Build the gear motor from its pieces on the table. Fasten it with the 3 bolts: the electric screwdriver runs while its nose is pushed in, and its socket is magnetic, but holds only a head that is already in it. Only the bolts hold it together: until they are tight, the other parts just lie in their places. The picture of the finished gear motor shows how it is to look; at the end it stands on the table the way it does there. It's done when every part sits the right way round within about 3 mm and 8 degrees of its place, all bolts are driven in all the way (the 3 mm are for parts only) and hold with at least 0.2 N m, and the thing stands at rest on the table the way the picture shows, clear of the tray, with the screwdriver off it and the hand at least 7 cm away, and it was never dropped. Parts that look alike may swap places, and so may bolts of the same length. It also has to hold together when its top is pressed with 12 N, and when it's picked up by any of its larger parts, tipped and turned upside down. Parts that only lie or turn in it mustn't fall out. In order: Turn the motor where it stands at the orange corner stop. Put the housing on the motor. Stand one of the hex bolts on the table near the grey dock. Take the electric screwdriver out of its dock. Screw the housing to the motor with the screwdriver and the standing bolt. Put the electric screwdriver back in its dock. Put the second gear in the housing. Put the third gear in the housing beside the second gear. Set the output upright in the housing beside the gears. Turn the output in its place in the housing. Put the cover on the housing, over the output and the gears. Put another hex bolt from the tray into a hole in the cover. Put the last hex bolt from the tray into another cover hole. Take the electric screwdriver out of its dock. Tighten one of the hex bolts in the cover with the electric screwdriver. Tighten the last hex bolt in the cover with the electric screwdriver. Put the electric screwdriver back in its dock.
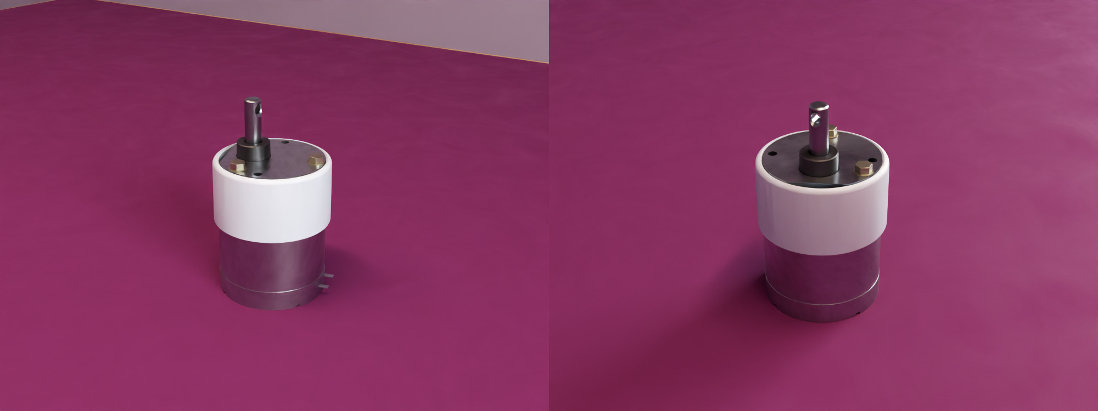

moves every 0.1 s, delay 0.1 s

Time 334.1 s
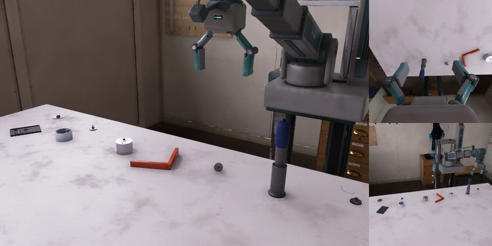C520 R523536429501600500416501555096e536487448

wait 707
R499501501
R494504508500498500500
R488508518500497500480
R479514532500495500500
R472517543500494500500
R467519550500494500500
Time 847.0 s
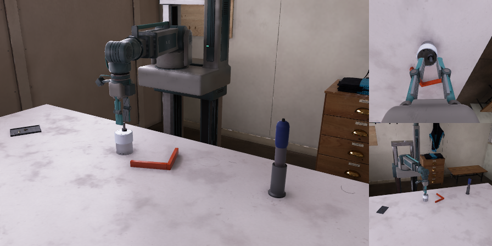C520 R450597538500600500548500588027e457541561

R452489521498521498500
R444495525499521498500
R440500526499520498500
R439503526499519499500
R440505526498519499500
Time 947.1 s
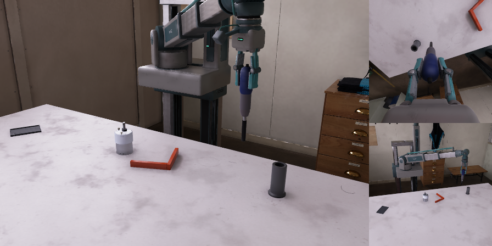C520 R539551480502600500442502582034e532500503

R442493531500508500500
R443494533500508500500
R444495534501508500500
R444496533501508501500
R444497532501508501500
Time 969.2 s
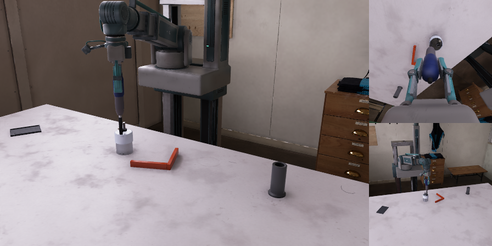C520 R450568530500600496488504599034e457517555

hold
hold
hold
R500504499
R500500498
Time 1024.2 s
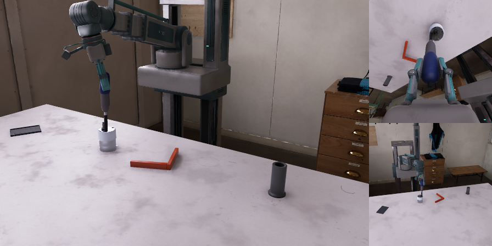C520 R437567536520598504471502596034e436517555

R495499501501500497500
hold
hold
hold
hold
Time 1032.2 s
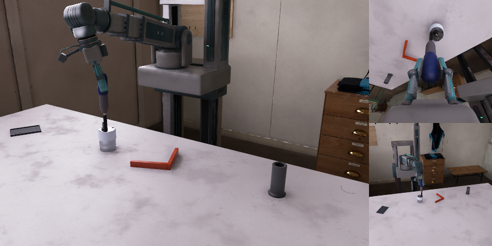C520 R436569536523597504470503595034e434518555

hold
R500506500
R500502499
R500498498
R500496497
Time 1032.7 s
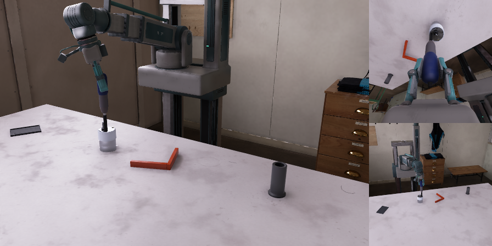C520 R435568536523597504471503596034e434518555

hold
R500499498
hold
hold
hold
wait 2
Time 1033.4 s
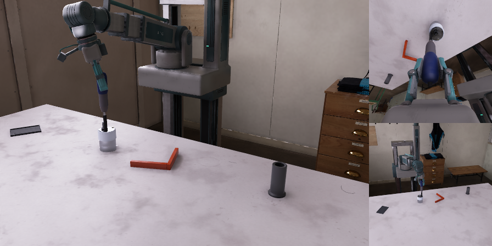C520 R436568535523597506471501596034e434517553

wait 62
R500499500
R500493502
R502486503
R510481500
R522482494
R537486484
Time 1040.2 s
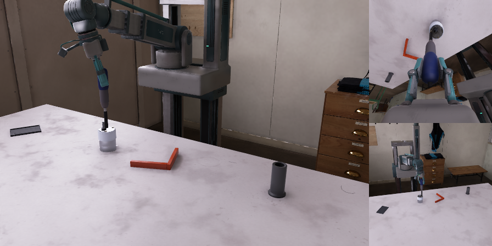C520 R438563535523597505471502596034e436513554

R548490477
R555491472
R558492470
R558492469
R559492468
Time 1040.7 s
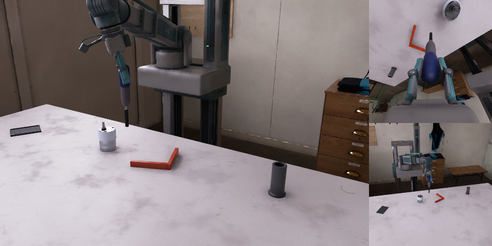C520 R458559525522597505471501596034e451511546

R559493467
R560494467
R559495467
R559495467
R558496468
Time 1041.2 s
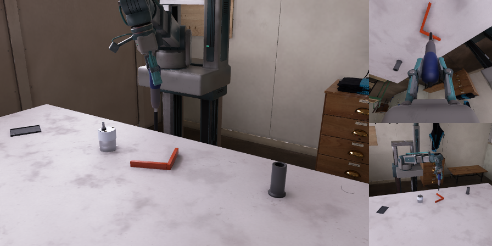C520 R486557510522597505471501596034e476508530

R557497469
R557497469
R557497468
R558497467
R558497467
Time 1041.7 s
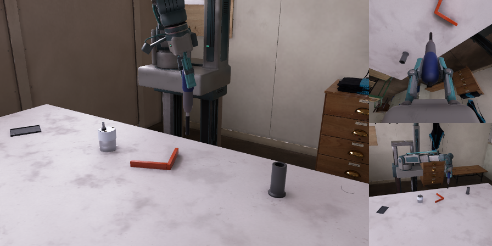C520 R509556498522597505471501596034e493507520

R558498467499500499500
R558498467
R558498467
R558497468
R558498468
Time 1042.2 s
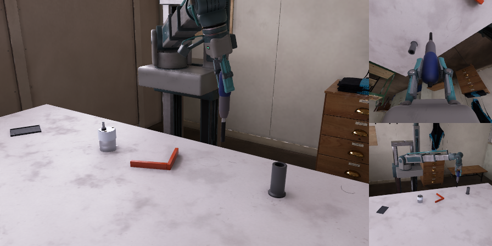C520 R536556482523597505471502596034e519506503

R557500468
R557502467
R556504468
R550505472
R541507477
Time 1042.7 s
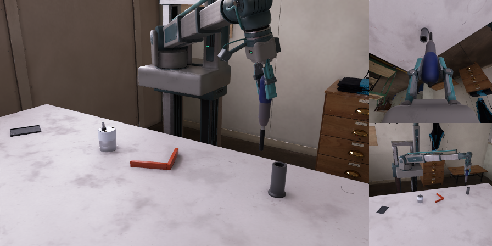C520 R561557469523597505471502596034e541506489

R526511485
R513514493
R505512498
hold
hold
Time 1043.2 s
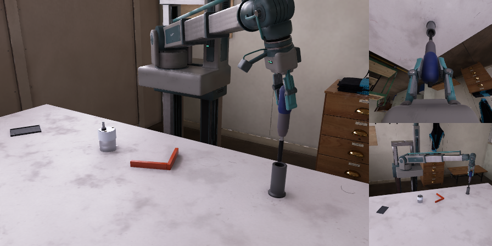C520 R568562465523597505471502596034e547511485

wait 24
R501499500
R501502501
R501511501
R501519501
R501524500
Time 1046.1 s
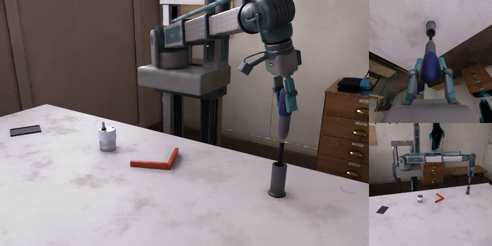C520 R568564466523597505471502596034e548512485

R501525500
R500525501
R499525501
R499525501
R500523500
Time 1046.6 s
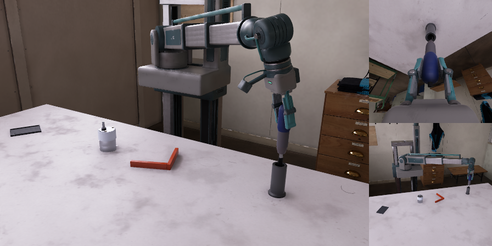C520 R568575466523597505471502596034e548521486

R500517500
R500510500
hold
R500501500
hold
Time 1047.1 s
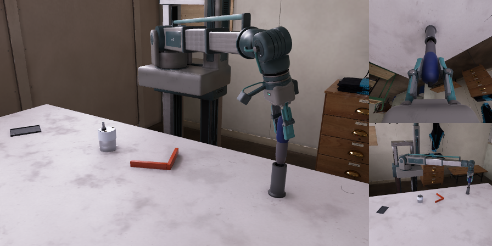C520 R568581466523597505471502596034e548528486

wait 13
R499499500
hold
R499500500
R500501500
R500502500
R500503500
R499503500
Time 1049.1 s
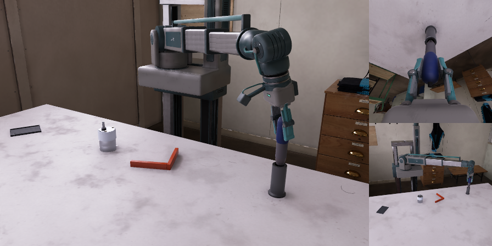C520 R568582466523597505471502596034e548529486

R500503500
R500502500
R501502500
R500503500
R500504500
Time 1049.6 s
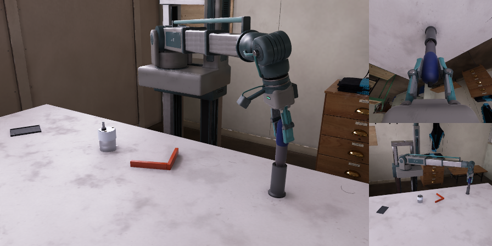C520 R568584465523597505471502596034e548530486

R499505500
R500504500
hold
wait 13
R500503500500500500522
hold
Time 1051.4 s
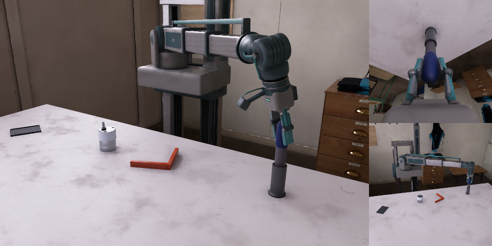C520 R568585465523597505471502596034e548531485

hold
hold
hold
hold
hold
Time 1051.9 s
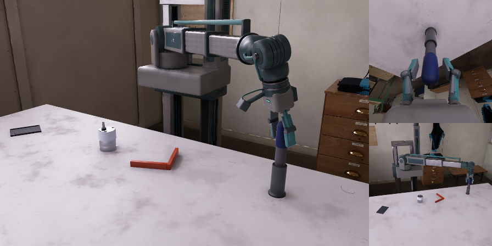C520 R568586466523597505471502596056e548532486

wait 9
R500498500
R501488499
R501470499
R501451499
R500439500
R499439500
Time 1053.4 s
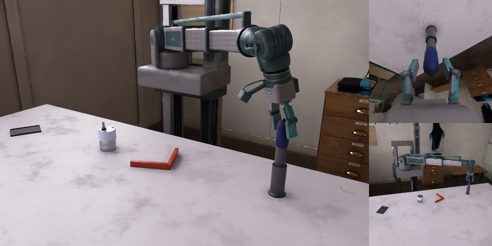C520 R568578465523597505471502596056e548524485

R499449501
R499467501
hold
hold
hold
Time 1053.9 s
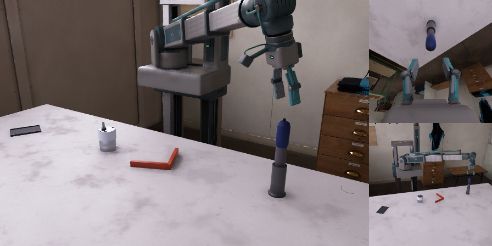C520 R568558465523597505471502596056e548507485

hold
hold
hold
hold
hold
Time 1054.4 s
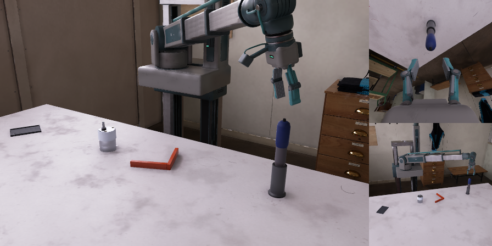C520 R568558465523597505471502596056e548507485

hold
hold
hold
hold
hold
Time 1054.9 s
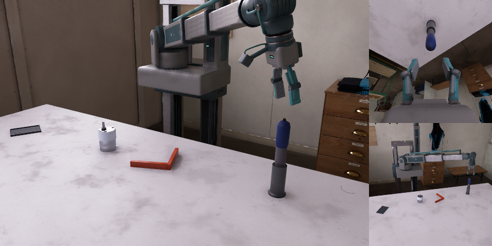C520 R568558465523597505471502596056e548508485

done
